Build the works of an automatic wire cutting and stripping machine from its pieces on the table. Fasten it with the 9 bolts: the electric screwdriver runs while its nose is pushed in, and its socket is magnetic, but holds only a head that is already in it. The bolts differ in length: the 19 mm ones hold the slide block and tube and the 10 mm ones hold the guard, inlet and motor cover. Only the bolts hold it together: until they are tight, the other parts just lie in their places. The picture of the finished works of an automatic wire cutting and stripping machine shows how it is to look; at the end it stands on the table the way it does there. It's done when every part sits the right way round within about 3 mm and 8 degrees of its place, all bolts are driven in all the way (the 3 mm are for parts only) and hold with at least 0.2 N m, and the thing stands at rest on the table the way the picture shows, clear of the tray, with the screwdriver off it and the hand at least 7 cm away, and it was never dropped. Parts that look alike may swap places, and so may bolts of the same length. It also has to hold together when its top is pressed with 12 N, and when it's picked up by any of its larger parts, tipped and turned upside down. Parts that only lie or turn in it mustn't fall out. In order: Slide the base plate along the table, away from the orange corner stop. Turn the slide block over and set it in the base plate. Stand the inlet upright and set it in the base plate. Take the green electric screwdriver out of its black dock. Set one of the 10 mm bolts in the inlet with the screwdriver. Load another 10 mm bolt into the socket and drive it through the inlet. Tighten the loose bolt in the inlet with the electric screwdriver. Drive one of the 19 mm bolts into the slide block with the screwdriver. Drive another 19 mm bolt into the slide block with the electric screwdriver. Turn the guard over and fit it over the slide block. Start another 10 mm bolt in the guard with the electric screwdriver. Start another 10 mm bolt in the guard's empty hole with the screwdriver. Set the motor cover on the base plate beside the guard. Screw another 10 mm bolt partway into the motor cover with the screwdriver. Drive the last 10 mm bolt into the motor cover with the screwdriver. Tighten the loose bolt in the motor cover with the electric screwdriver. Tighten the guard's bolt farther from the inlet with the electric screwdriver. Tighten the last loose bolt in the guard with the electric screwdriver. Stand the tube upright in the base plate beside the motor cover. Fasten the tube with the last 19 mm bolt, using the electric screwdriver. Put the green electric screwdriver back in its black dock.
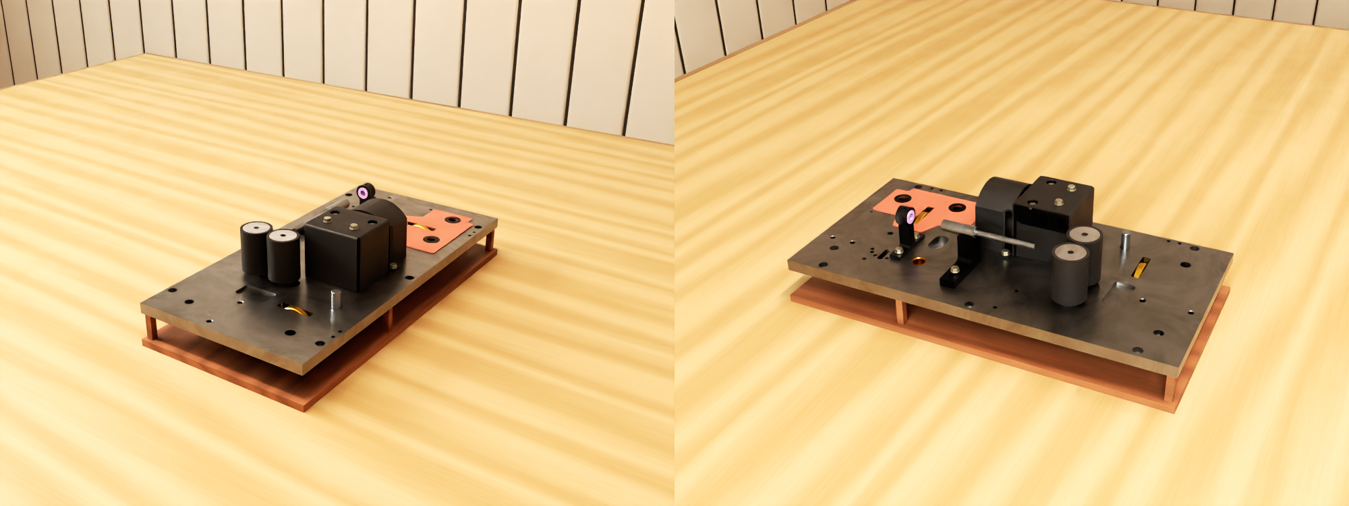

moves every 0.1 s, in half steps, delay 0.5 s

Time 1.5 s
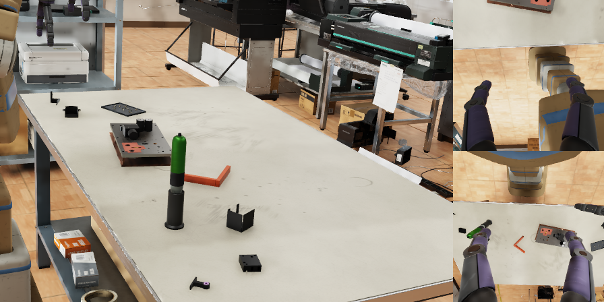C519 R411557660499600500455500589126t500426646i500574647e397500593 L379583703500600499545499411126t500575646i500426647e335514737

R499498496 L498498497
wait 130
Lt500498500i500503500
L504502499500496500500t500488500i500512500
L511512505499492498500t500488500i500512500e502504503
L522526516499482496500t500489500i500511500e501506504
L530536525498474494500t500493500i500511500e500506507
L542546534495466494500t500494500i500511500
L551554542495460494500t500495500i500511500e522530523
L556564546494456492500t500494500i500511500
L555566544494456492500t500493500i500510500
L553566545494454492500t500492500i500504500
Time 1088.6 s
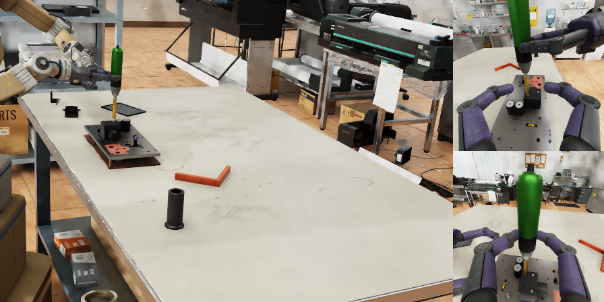C519 R421616741584516552553499415022t500479645i500517646e336624656 L412629754552517416415500447047t500532630i500469631e347605860

hold
hold
hold
hold
hold
hold
hold
R498498501
hold
R497500500
R497496500
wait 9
R497494500
hold
hold
R500494500
hold
R497498500
R497500500
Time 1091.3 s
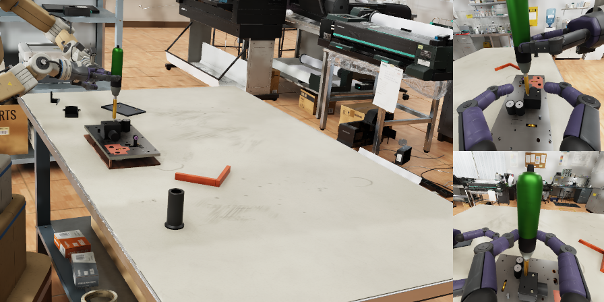C519 R421616741584516552553499415022t500479645i500517646e336624656 L412629754552517416415500447047t500532630i500469631e347605860

R497500500
R497496500
hold
hold
hold
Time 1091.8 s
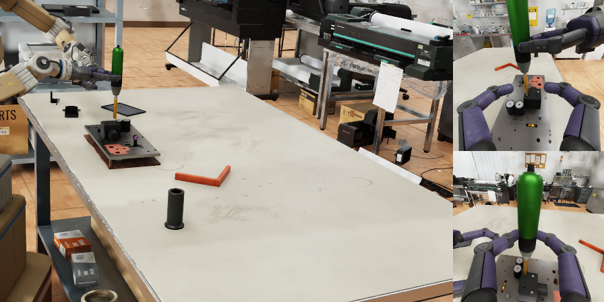C519 R422616741584516552553499415022t500479645i500517646e336624656 L412629754552517416415500447047t500532630i500469631e347605860

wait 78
L499496498
L506494488
L518488474
L529482462
L537478456
L536478454
L531478458
L519486471
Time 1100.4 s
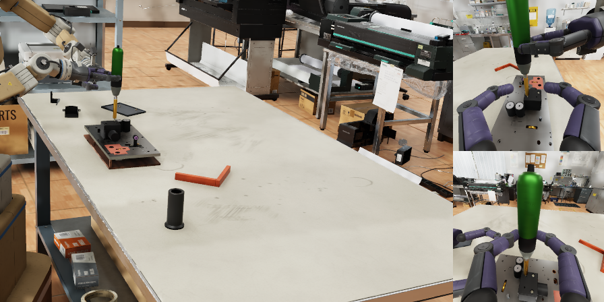C519 R421616741584516552553499415022t500479645i500517646e336624656 L414629753552517416415500447047t500532630i500469631e348605860

L513490483
hold
L499496498
L497498500t500496500i500505500
hold
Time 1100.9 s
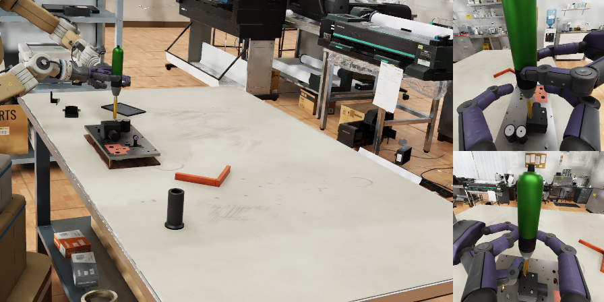C519 R422616741584516552553499415022t500479645i500517646e336624656 L422624742552517416415500447047t500532630i500469631e355605849

Li500505500
Lt500494500i500505500
Li500505500
Li500505500
Lt500497500i500501500
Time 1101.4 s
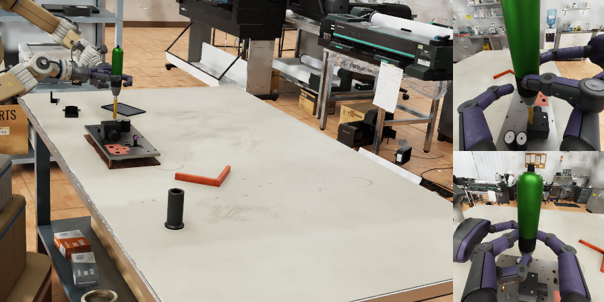C519 R421616741584516552553499415022t500479645i500517646e336624656 L424624740552517416415500447043t500530630i500471631e357604847

Lt500497497i500509496
Lt500491494i500518490
Lt500485491i500527483
Li500525485
Lt500484493i500525486
hold
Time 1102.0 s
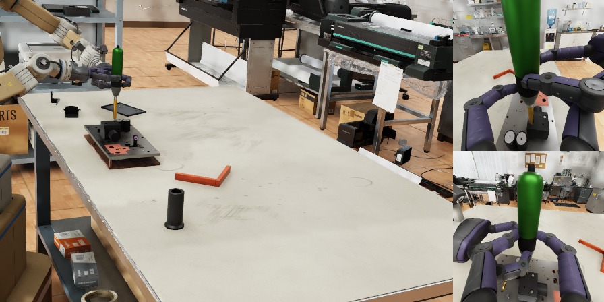C519 R422616741584516552553499415022t500479645i500517646e336624656 L424624740552517416415500447031t500524631i500476631e357604847

Lt500484492i500525486
hold
hold
hold
hold
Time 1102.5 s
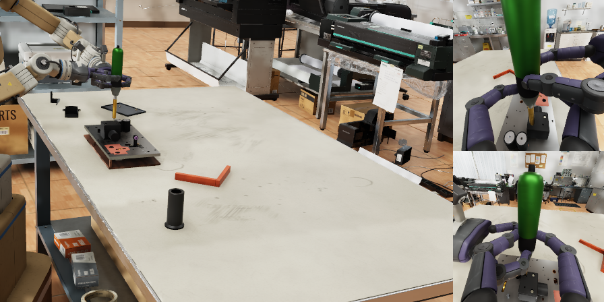C519 R421616741584516552553499415022t500479645i500517646e336624656 L424624740552517416415500447027t500523629i500479629e357604846

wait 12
R498498501t500523490i500466481
Rt500511496i500483493
Rt500499500i500500501
Rt500497500i500502500
Rt500496500i500504500
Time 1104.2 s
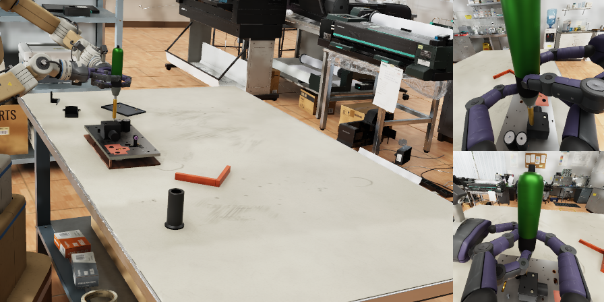C519 R421616741584516552553499415022t500479645i500517646e336624656 L424624740552517416415500447027t500522629i500479630e357604846

Rt500493500i500510499
Rt500492501i500511500
Rt500496501i500507501
Rt500500501
hold
hold
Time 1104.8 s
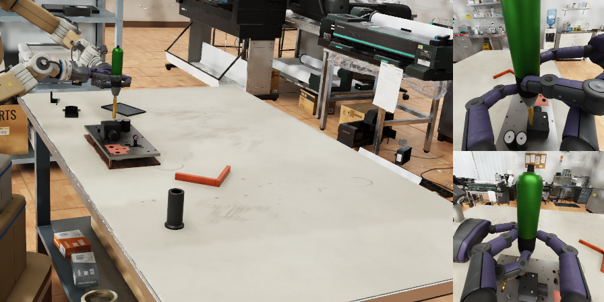C519 R422616741584516552553499415029t500475645i500520646e336624656 L424624740552517416415500447027t500522629i500479630e357605847

R497496500498500501500
R497496500498500504500
R497498502496500508500
R498498504495500514500
R498498504495500514500
R498498501496500508500
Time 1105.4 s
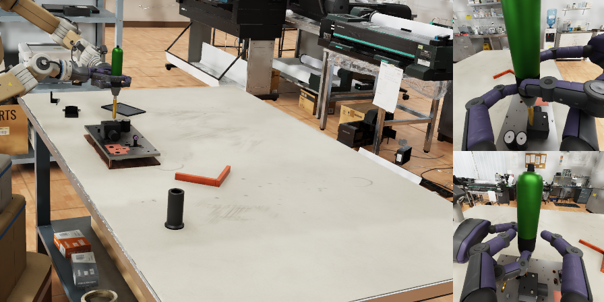C519 R422616741584516552553499415042t500470646i500529647e336624656 L424624740552517416415500447027t500522629i500479630e357605847

R498498501496500505500
hold
hold
R496498501
hold
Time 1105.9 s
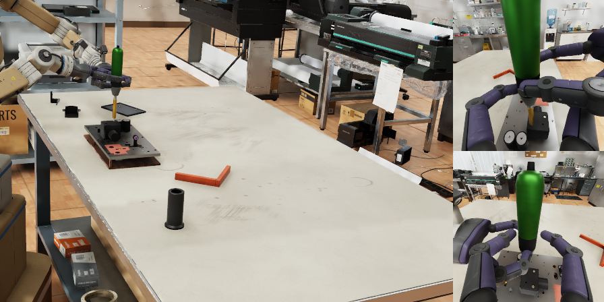C519 R422616742582525551553500415042t500471646i500529647e339622656 L424624740552517416415500447027t500522629i500479630e357605847

hold
hold
hold
hold
hold
Rt500505500i500495500
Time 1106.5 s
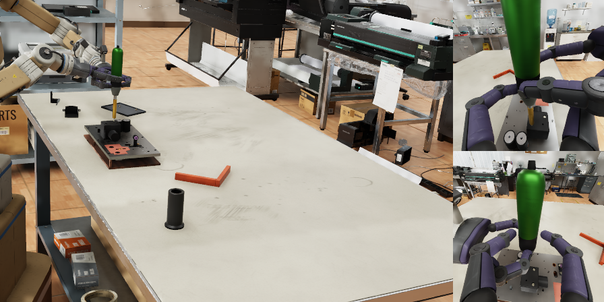C519 R422616742582527551553500415042t500471646i500529647e340622656 L424624740552517416415500447027t500522629i500479630e357605847

hold
Rt500505500i500495500
Rt500505500i500495500
Rt500501500i500495500
Rt500503499i500496499
Rt500514495i500480492
Rt500525489i500466483
Rt500530486i500460478
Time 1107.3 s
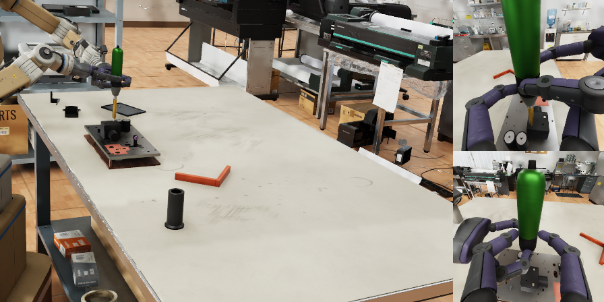C519 R422616742582527551553500415033t500475646i500524647e340622656 L424624740552517416415500447027t500522629i500479630e357605847

hold
hold
hold
hold
hold
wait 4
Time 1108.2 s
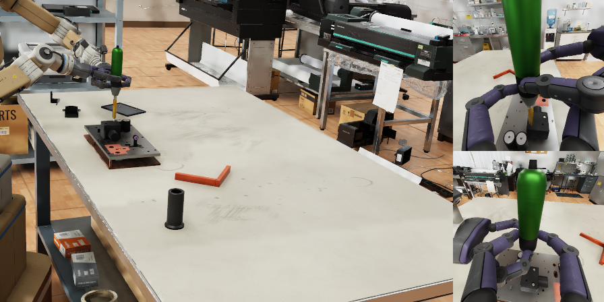C519 R422616742582527551553500415027t500478645i500522646e340622656 L424624740552517416415500447027t500523629i500479630e357605846

Lt500491496i500515493
Lt500499500i500502500
Lt500502500i500499500
Lt500504500i500497500
Lt500508500i500491500
Lt500509501i500490500
Lt500505501i500492500
Lt500501500i500497500
hold
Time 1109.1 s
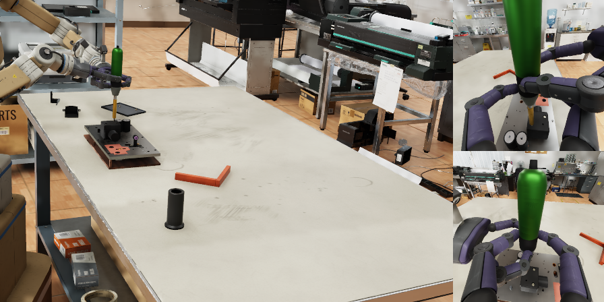C519 R422616742582527551553500415027t500478645i500522646e340622656 L424624740552517416415500447030t500524630i500478630e357605847

L495498504
L491500511
L484502522
L478504531e487496529
L472502543
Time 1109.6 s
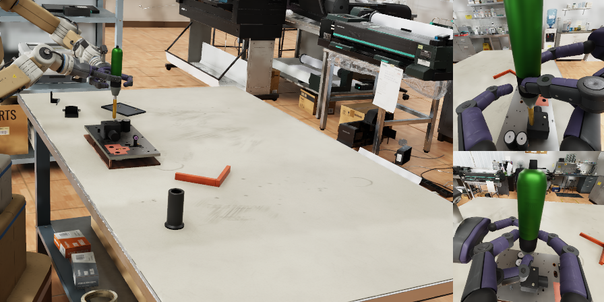C519 R422616742582527551553500415027t500478645i500522646e340622656 L424624740552517416415500447048t500533630i500468630e357604847

L468500548
L471500548
L477500539
L484498526
L488498514
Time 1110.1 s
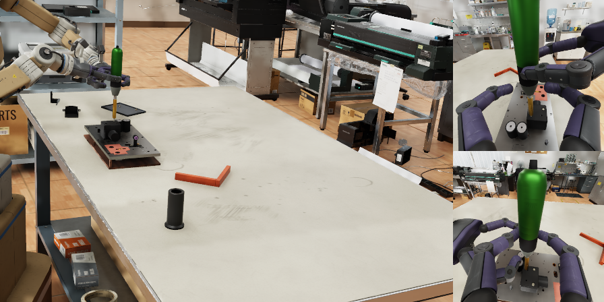C519 R422616742582527551553500415027t500478645i500522646e340622656 L421625745552518417415500447047t500532630i500468630e355605851

L494498505
hold
hold
Ri500460478 L497498500
hold
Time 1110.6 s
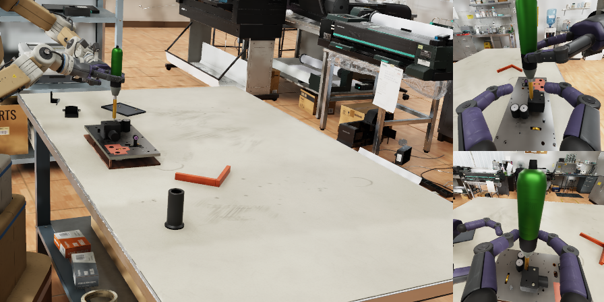C519 R422616742582527551553500415027t500478645i500522646e340622656 L415625755552517417415500447047t500532630i500468630e348604861

hold
hold
hold
hold
hold
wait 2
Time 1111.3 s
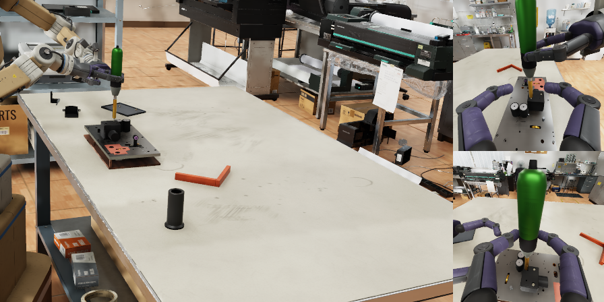C519 R422616742582527551553500415027t500478645i500522646e340622656 L414626756552517416415500447047t500532630i500468630e348604862

hold
hold
hold
hold
hold
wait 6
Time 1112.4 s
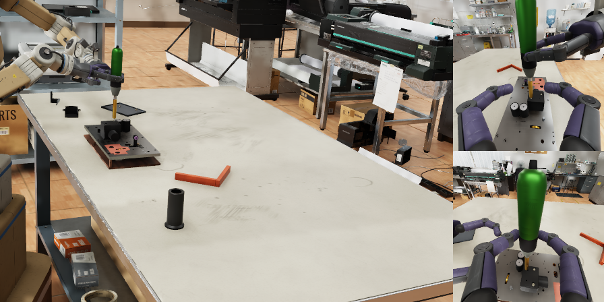C519 R422616742582527551553500415027t500478645i500522646e340622656 L414625756552517416415500447047t500532630i500468630e348604862

hold
hold
hold
hold
hold
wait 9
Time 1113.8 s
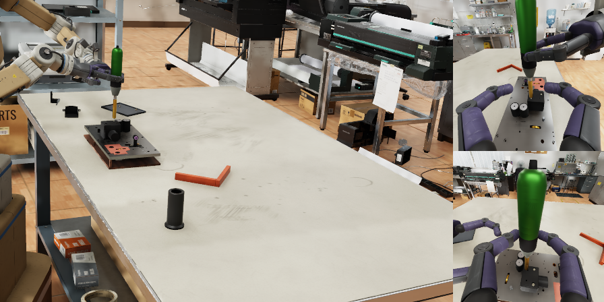C519 R422616742582527551553500415027t500478645i500522646e340622656 L414625756552517416415500447047t500532630i500468630e348604862

hold
hold
hold
hold
hold
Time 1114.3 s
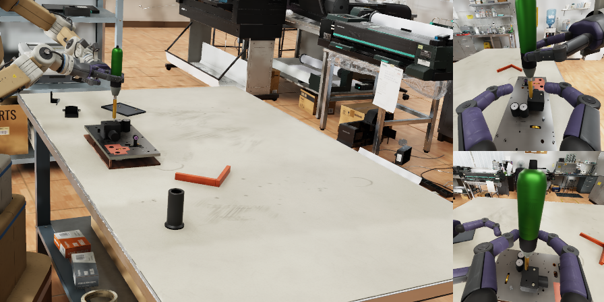C519 R422616742582527551553500415027t500478645i500522646e340622656 L414625756552517416415500447047t500532630i500468630e348604862

hold
Rt500527488
hold
hold
hold
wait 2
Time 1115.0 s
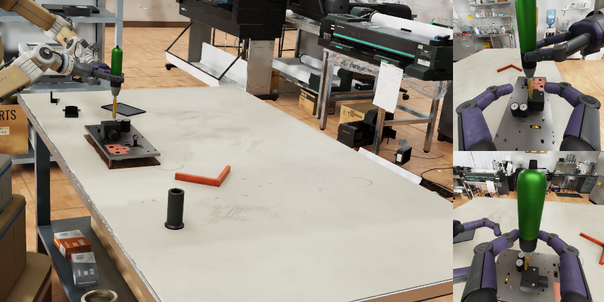C519 R422616742582527551553500415027t500478645i500522646e340622656 L414625756552517416415500447047t500532630i500468630e348604862

hold
hold
hold
hold
hold
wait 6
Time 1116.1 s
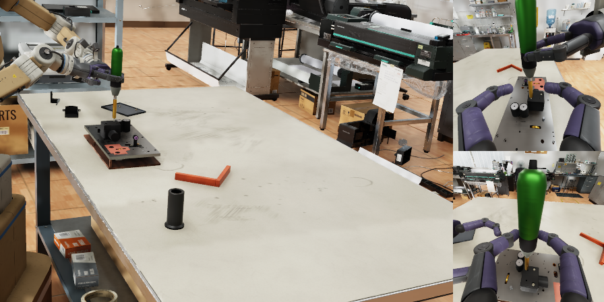C519 R422616742582527551553500415027t500478645i500522646e340622656 L414625756552517416415500447047t500532630i500468630e348604862

hold
hold
hold
hold
hold
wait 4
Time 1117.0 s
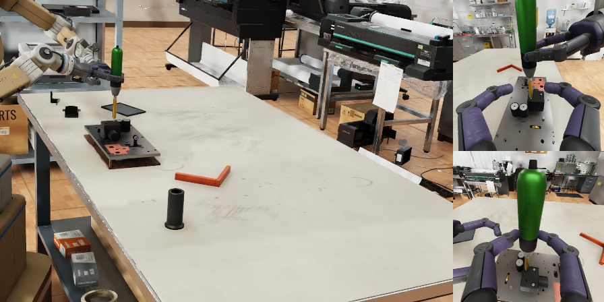C519 R422616742582527551553500415027t500478645i500522646e340622656 L414625756552517416415500447047t500532630i500468630e348604862

hold
hold
hold
hold
hold
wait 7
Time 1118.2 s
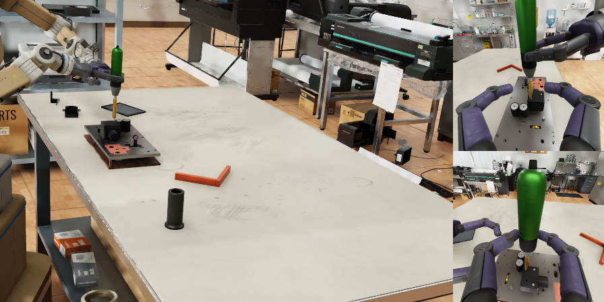C519 R422616742582527551553500415027t500478645i500522646e340622656 L414626756552517416415500447047t500532630i500468630e348604862

hold
hold
hold
hold
hold
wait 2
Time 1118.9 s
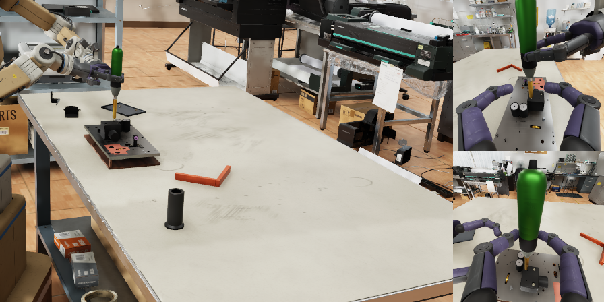C519 R422616742582527551553500415027t500478645i500522646e340622656 L414625756552517416415500447047t500532630i500468630e348604862

hold
hold
hold
hold
hold
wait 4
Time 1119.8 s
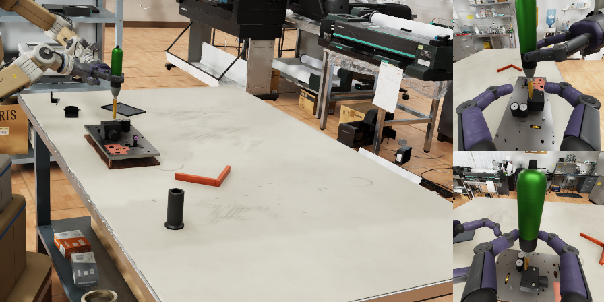C519 R422616742582527551553500415027t500478645i500522646e340622656 L414625756552517416415500447047t500532630i500468630e348604862

hold
hold
hold
hold
hold
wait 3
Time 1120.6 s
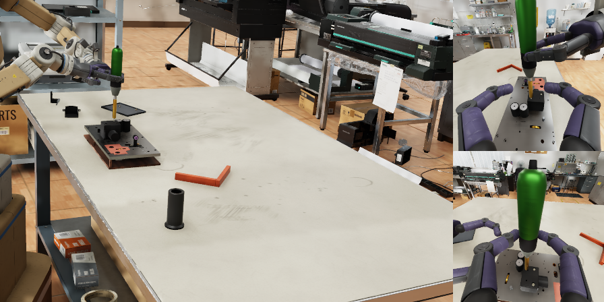C519 R422616742582527551553500415027t500478645i500522646e340622656 L414625756552517416415500447047t500532630i500468630e348604862

hold
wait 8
R497494500
R497492500
R496492498
R496492495500498497500
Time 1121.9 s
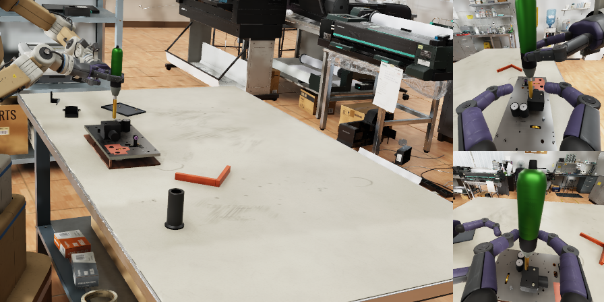C519 R422616742582527551553500415027t500478645i500522646e340622656 L414625756552517416415500447047t500532630i500468630e348604862

hold
R496494495500500497500
hold
R496494498
hold
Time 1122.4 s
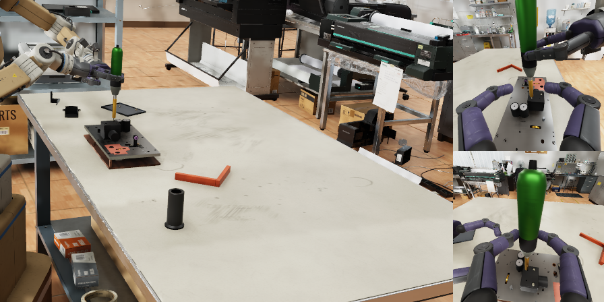C519 R421616742582527551553500415027t500478645i500522646e340621656 L415626756552517416415500447047t500532630i500468630e348604862

hold
hold
hold
hold
hold
hold
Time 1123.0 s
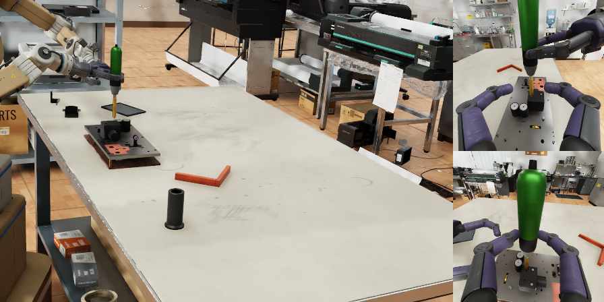C519 R421615741582526551553500415027t500478645i500522646e340621655 L414626756552517416415500447047t500532630i500468630e348604862

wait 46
R497498500
hold
R497500500i500460477
R497500500
R497500500
R497500500
Ri500460478
R496498498
hold
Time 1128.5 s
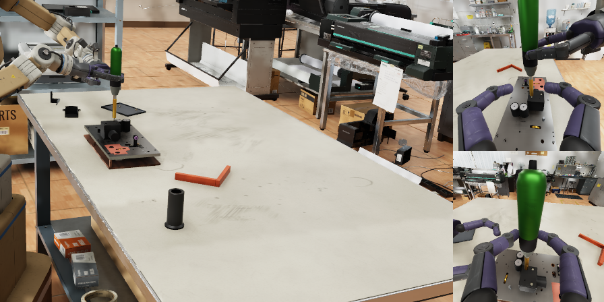C519 R421616741582526551553500415027t500478645i500521646e340622655 L414626756552517416415500447047t500532630i500468630e348604862

hold
R497498500
hold
R497500500
R498500501
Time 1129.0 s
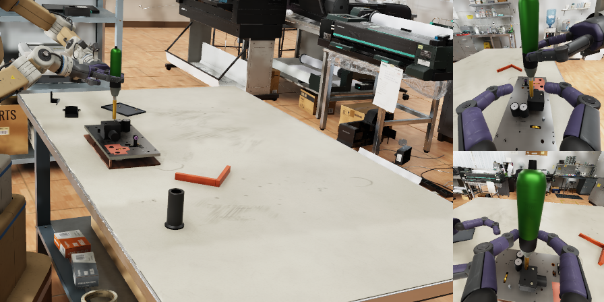C519 R421617741582526551553499415027t500478645i500521646e339622655 L414626756552517416415500447047t500532630i500468630e348604862

hold
R497498500
R497500500499500498500
hold
R497496500500500500500
hold
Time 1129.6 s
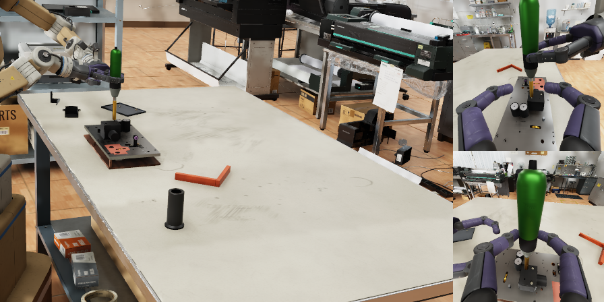C519 R421617741582526551553500415027t500478645i500521646e339622655 L414626756552517416415500447047t500532630i500468630e348604862

hold
hold
hold
hold
hold
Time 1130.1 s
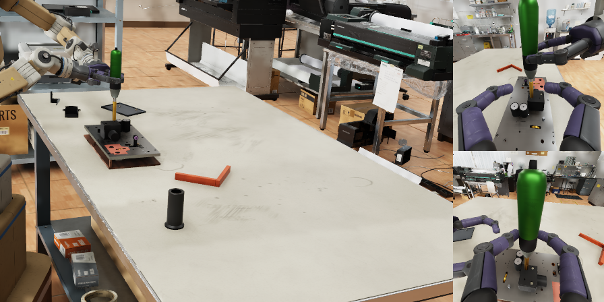C519 R421618741582526551553499415027t500478645i500521646e339622655 L414625756552517416415500447047t500532630i500468630e348604862

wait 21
R497498500
R497502500
R497504500
R497506500
hold
hold
R497506500
hold
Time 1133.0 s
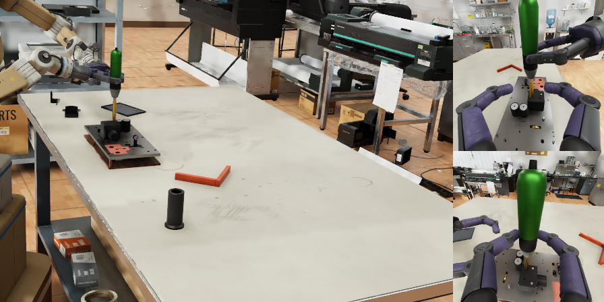C519 R421618741582525551553499415027t500478645i500521646e338622655 L414625756552517416415500447047t500532630i500468630e348604862

hold
hold
hold
hold
hold
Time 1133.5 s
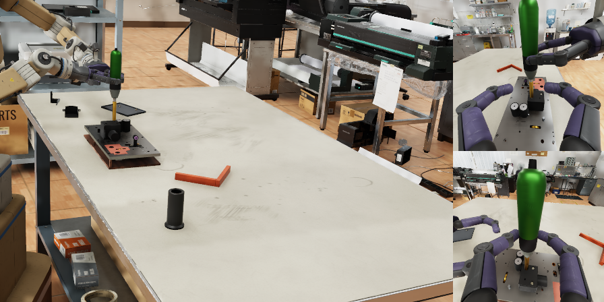C519 R421618741582525551553499415027t500478645i500521646e338623655 L414626756552517416415500447047t500532630i500468630e348604861

hold
hold
hold
hold
R497502500
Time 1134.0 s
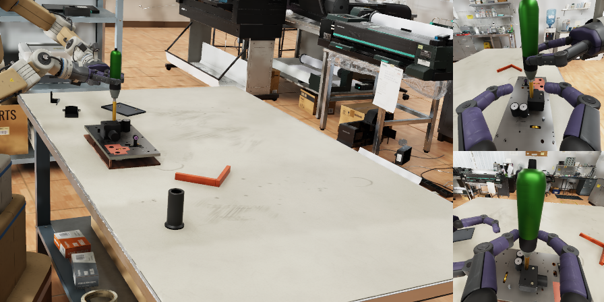C519 R421618741582525551553499415027t500478645i500521646e338623656 L414626756552517416415500447047t500532630i500468630e348604862

hold
hold
hold
hold
hold
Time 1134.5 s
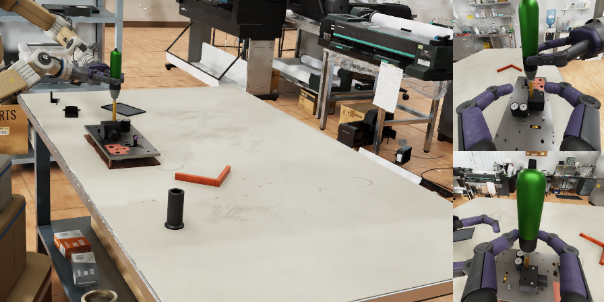C519 R421618741582525551553499415027t500478645i500521646e338623656 L414625756552517416415500447047t500532630i500468630e348604862

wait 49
R499500498
R499496498
R500490500
R499486498
R497478500
R496476498
R494484499
R497490500
hold
